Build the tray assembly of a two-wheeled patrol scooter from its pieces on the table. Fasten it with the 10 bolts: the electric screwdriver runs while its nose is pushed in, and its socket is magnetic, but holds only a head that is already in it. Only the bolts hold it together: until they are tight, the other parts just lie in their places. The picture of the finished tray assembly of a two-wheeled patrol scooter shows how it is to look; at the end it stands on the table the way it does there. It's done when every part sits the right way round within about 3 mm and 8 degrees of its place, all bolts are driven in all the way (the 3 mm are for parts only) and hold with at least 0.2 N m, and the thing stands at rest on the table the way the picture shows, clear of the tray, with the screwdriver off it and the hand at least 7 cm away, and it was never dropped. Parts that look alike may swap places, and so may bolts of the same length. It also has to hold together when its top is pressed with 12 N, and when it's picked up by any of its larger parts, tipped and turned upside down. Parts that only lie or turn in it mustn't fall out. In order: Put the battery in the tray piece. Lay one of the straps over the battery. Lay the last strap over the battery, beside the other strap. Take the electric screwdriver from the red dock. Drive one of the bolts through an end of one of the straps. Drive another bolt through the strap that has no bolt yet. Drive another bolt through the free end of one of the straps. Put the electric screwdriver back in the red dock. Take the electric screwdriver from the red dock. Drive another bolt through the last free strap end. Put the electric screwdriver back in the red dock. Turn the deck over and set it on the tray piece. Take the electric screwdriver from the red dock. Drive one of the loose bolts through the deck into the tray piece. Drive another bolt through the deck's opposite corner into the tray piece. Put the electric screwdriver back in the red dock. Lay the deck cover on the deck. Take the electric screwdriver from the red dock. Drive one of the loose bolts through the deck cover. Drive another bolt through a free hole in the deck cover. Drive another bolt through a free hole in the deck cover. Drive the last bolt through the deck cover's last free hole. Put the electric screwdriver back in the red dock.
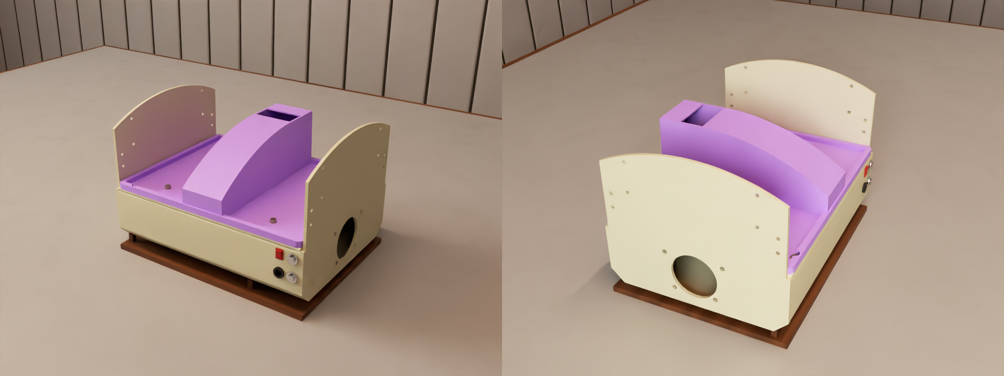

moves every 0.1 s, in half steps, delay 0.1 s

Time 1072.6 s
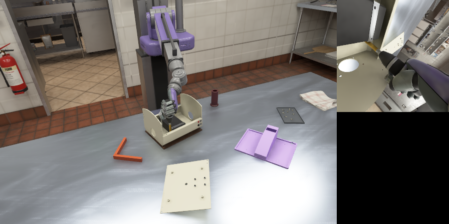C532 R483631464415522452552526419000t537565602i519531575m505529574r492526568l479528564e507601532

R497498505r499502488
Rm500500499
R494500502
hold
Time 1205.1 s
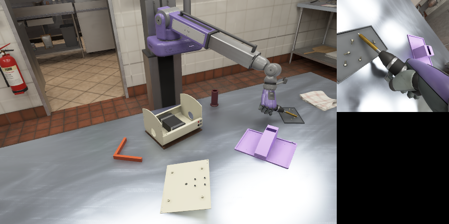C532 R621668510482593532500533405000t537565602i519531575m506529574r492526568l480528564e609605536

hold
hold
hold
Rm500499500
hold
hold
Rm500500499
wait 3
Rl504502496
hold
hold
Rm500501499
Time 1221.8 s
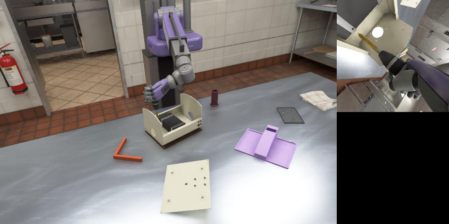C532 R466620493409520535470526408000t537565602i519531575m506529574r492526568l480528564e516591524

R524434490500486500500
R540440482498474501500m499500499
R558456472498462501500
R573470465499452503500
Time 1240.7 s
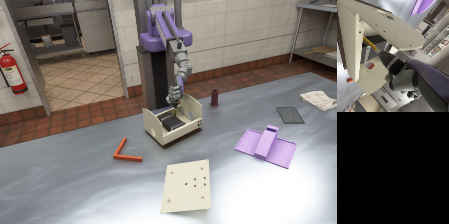C532 R491630497413515452550525417000t537565602i519531575m505529574r492526568l480529564e514603565

hold
R494498500r501503487
R496500499
R497500497l504501495
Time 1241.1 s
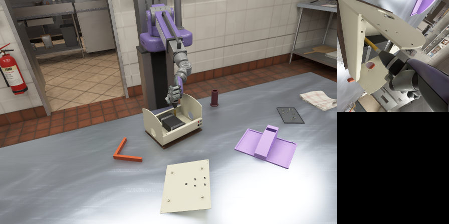C532 R490630497413515453550524417000t537565602i519531575m506529574r492526569l480529564e513603565

R501498497r500502486
R501498497
R501498497
R501498497
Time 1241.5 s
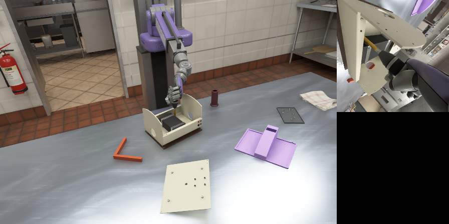C532 R490630496413516453550525417000t537565602i519531575m506529574r492526569l480529565e514603564

R502498499
R503498503
hold
R502500506
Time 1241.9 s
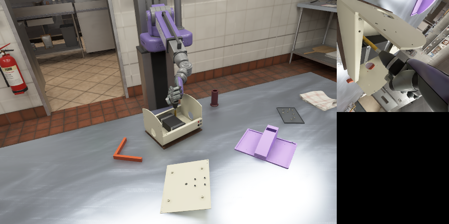C532 R491630496413515452550525417000t537565602i519531575m506529574r492526569l480529565e514603564

R500500506r499502486l504500495
R497498505
R495498504
hold
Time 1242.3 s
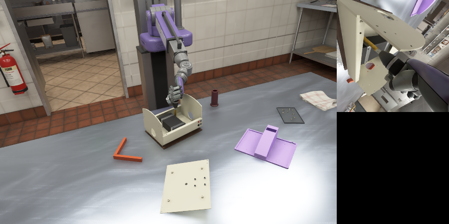C532 R491630497413515452550524417000t537565602i519531575m506529574r491526568l480528564e514603565

R494498502
hold
R496500499
R497498499l504501495
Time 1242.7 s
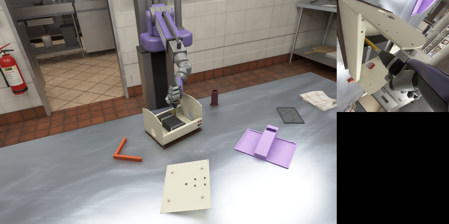C532 R490630497413516453550524417000t537565602i519531575m506529574r491526568l480528564e514603565

R499498496
Rm500499499r500503486
R501498497
R502498499
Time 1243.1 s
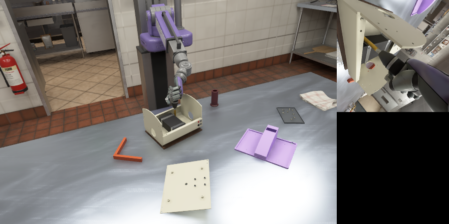C532 R490630496413516453550525417000t537565602i519531575m506529574r492526568l480528564e514603564

R503500501
hold
R501498504m500500499
Rt497509494
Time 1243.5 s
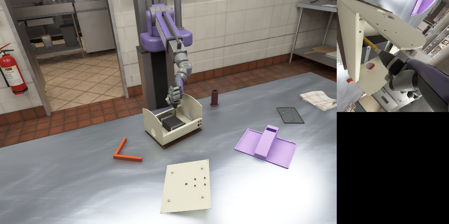C532 R491630496413516453550525417000t537565602i519531575m506528574r492526568l480528564e514603564

R499498504l504502495
hold
R496500501m500501499
hold
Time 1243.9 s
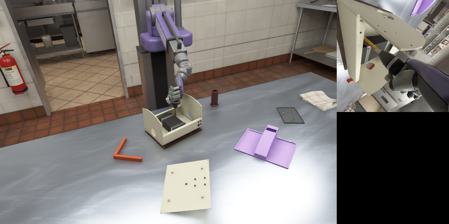C532 R491630497413515452550524417000t537566601i519531575m506528574r492526568l480529564e514603565

R498498501t497509495
R498498501
hold
hold
hold
Rl504501495
Rm500500499
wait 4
Rm500499499
R498498501
R496498499
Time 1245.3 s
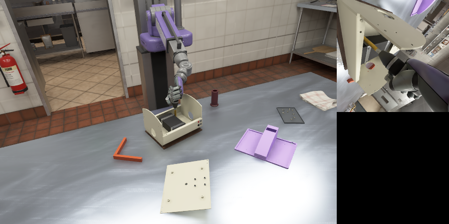C532 R491630496413516453550524417000t537565602i519531575m505529574r492526568l480529564e514603564

R495498497
R497498497
R499498498
R502498499
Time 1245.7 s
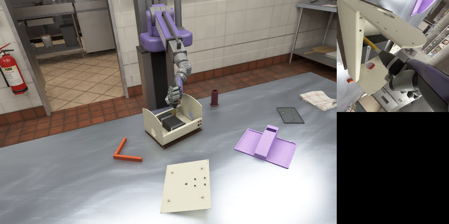C532 R490630496413516453550525417000t537565602i519531575m505528574r492526569l480529565e514603564

Rr500502485
R501500502
R501498504m500500499
R499498504l504500495
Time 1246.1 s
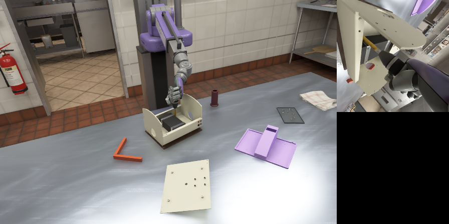C532 R491630496413516453550525417000t537565602i519531575m505528574r492526568l480529564e514603564

R497500505
hold
R497498503m501501499
R496498501
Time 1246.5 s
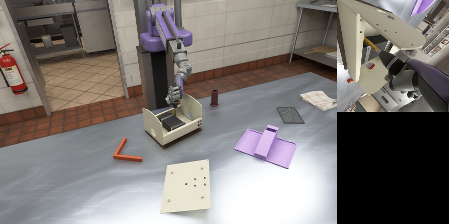C532 R491630496413516453550524417000t537565602i519531575m506529574r492526568l480528564e514603565

R496498499
hold
R497498499m500500499
Rl503501495
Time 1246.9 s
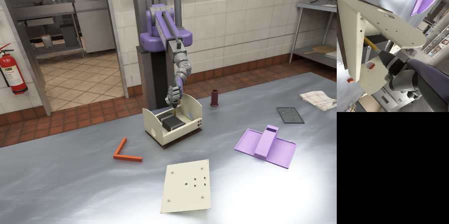C532 R490630496413516453550525417000t537565602i519531575m506529574r492526568l480528564e514603564

R497498499m499500499
R499498498
hold
R502500499
R501498502
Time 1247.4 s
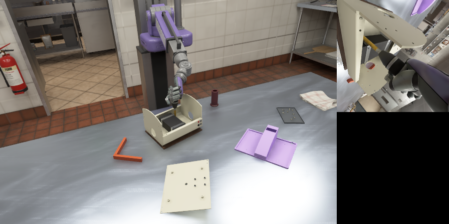C532 R490630496413516453550525417000t537565602i519531575m505529574r492526568l480528562e514603564

hold
R501498502l503501499
R499500503m500499499
hold
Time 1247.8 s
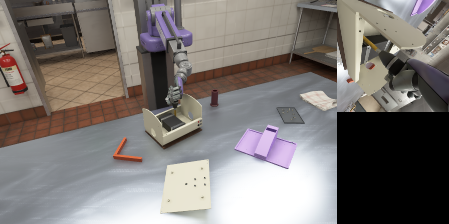C532 R491630496413516452550525417000t537565602i519531575m505529574r492526568l480528562e514603564

R497498503l503501500
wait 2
Rl504501500
Rm501500499r501503485l504501501
R498500501
Rl504501501
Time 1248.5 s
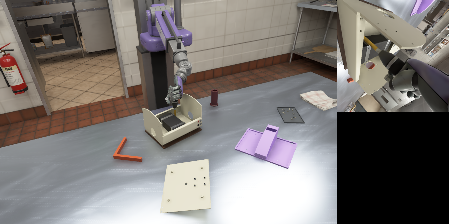C532 R490630496413516453550524417000t537565602i519531575m506529574r492526568l481529564e514603564

R498498501i501499477r500503485
hold
Rl504502500
hold
Rm499501499
hold
Rr499503485
Ri500499477
hold
R500498500m500500498
R499498498
R501498497
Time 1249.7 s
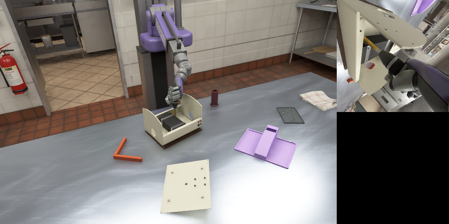C532 R490630496413516453550525417000t537565602i519531575m505529574r492526569l481529564e514603564

Rr499502484
R503500501m501499499
R501498504l504501500
R499498504
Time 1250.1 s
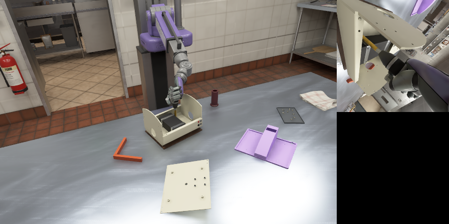C532 R491630496413515452550525417000t537565602i519531575m506529574r492526569l481529564e514603564

R497498505
R497500505
R497500503
R496498501l504502501
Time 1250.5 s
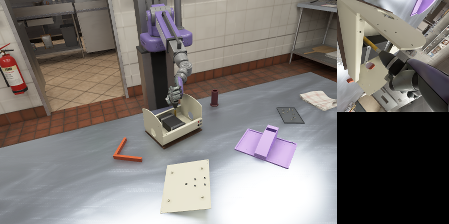C532 R491630496413515452550524417000t537565602i519531575m506529574r492526569l481529564e514603565

R496498501m499500498
R496498499
hold
R497498499m500500499
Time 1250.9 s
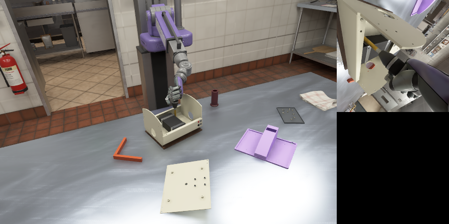C532 R490630496413516453550524417000t537565602i519531575m505529574r492526569l481529565e514603564

R499498498
hold
R500498500
R502500499
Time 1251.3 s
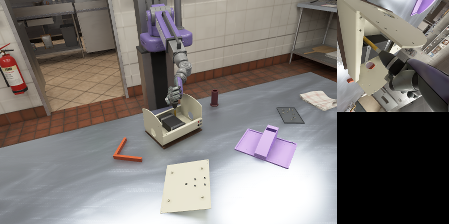C532 R490630496413516453550525417000t537565602i519531575m505529574r492526569l481529565e514603564

R503498501l504501500
Rl502500500
hold
R499500503
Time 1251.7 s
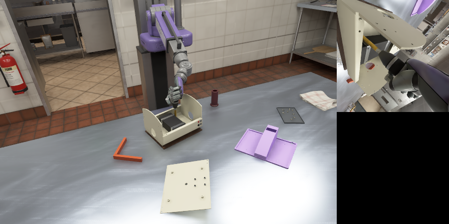C532 R491630496413516452550525417000t537565602i519531575m505529574r491526569l481528565e514603564

Rm501500499
R497498503
Rl501500500
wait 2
R498498501m500500499r500503484
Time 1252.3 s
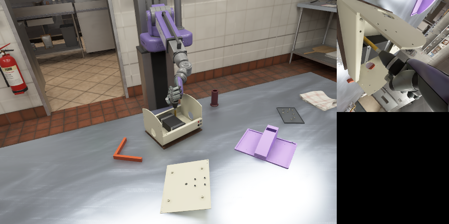C532 R490630496413516453550525417000t537565602i519531575m506529574r492526568l481528564e514603564

Rl502501500
hold
Rl503501500
hold
hold
Rm499500499
hold
hold
R498500501
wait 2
Rl503500499
Rm501500499
hold
Rl503501499
hold
R498502501
Rr500502483
R498504501
hold
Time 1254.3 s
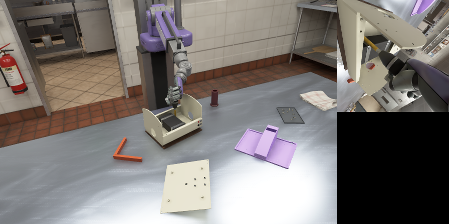C532 R490630496413516453550524417000t537565602i519531575m506529574r492526568l481528564e514603564

hold
Rl503502500
hold
hold
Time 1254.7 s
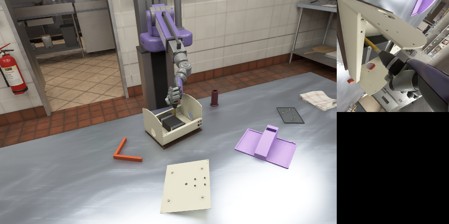C532 R490631496414516453550525417000t537565602i519531575m506529574r492526568l481529564e513603564

hold
Rm499500499
Rl503501500
hold
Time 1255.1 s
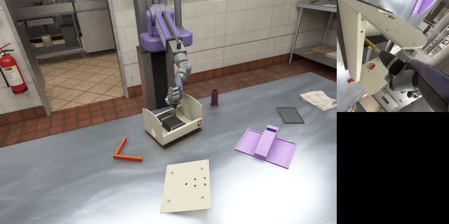C532 R490631496414516453550525417000t537565602i519531575m505529574r492526568l481529564e513603564

hold
hold
R497502499m501500499r499503484
hold
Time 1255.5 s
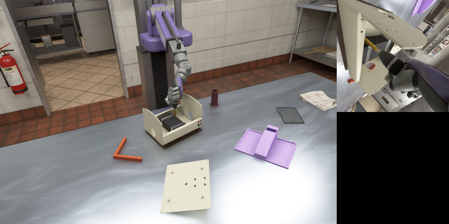C532 R490631496414516453550525417000t537565602i519531575m505529574r492526568l481529565e513603564

Rl503500500
Rl502500500
R500504500l500500499
hold
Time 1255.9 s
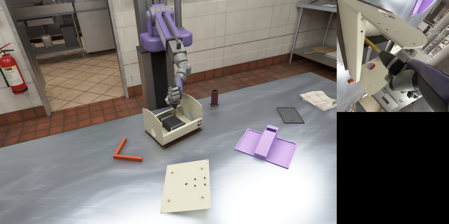C532 R490631496414517453550525417000t537565602i519531575m506529574r491526568l481529565e513603564

Rl501500500
R497500499l502500500
R497502499
Rl503500500
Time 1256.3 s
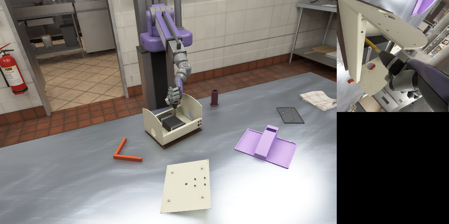C532 R490631496414517452550525417000t537565602i519531575m506529574r491526568l480528564e513603564

hold
Rr500503484l503501500
hold
Rl501501500
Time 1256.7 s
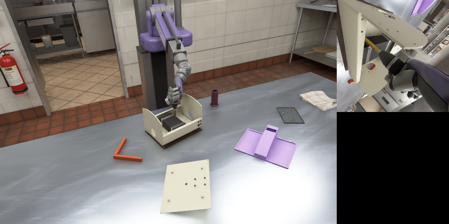C532 R490631496414517452550525417000t537565602i519531575m506529574r491526568l481528565e513603564

R500504500
hold
R498502501l502500499
Ri501499477l503500499
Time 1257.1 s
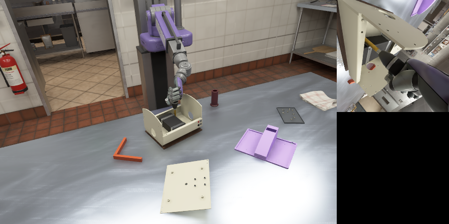C532 R490631496414517453550525417000t537565602i519531575m506529574r491526568l480529565e513603564

Rm499500499r501503484
hold
hold
hold
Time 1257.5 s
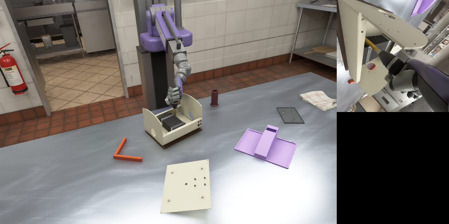C532 R490631496414517453550525417000t537565602i519531575m505529574r492526568l481528565e513603564

R500502500l503501499
Rm501500499
hold
Rr500502484
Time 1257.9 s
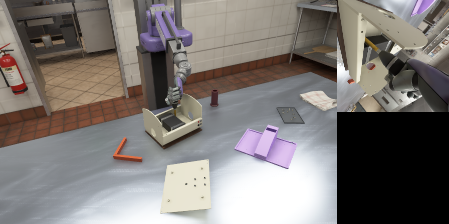C532 R490631496414517453550525417000t537565602i519531575m505529574r492526568l481528565e513603564

R500498500
R501494502l503501498
R501494502r499502484
hold
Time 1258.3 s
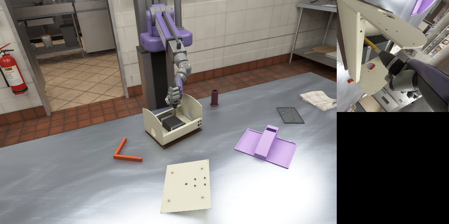C532 R490630496414516453550525417000t537565602i519531575m506529574r492526568l481528565e513603564

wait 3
Rl504502498
hold
Rl503502498
Rl503501498
Rl504501498
Rl503501498
R499498498l504501498
R499498496
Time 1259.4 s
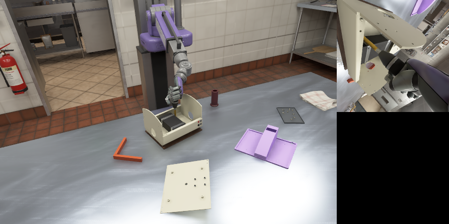C532 R490630496413516453550525417000t537565602i519531575m506529574r492526568l481529565e514603564

hold
R500498500
R503498501
R503498503m499500500
